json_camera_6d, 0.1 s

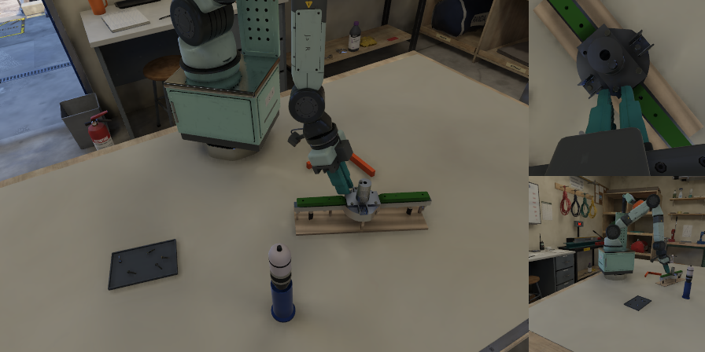R 183 23 811, 43 78 44, -49 62 -61, 11. Camera 670, -7 -73 -68
{"arm": {"position": [0.183, 0.023, 0.811], "rotation": [0.754, -0.046, -0.655, -0.493, 0.619, -0.611], "gripper": 0.011}}

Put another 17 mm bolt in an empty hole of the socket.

{"arm": {"position": [0.183, 0.024, 0.811], "rotation": [0.755, -0.045, -0.655, -0.494, 0.619, -0.611], "gripper": 0.021}}
